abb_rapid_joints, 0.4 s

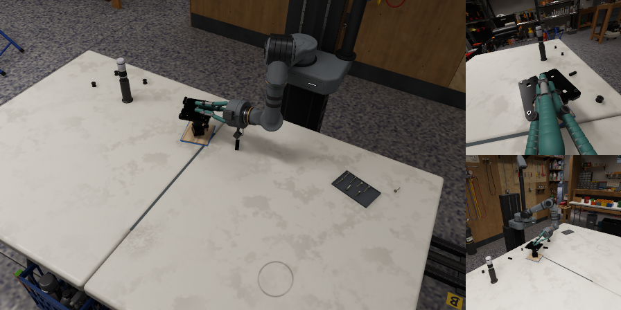R joints 13 -33 55 120 -97 95 115, 499 -219 141, -1 -98 -21, -85 -10 52, 14. Torso joints 682. Base. Camera 1525 423 1098, -64 -31 -71, -47 88 4
MoveAbsJ [13.2,-33.0,55.4,120.3,-96.9,95.0,114.9], vmax, fine, tool0;
g_MoveTo 14.4;
Set_torso [681.9];
Set_base [0.0,0.0,0.0];

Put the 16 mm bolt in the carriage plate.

MoveAbsJ [13.1,-32.9,55.0,120.2,-97.1,95.2,114.4], vmax, fine, tool0;
g_MoveTo 29.7;
Set_base [0.0,0.2,0.0];
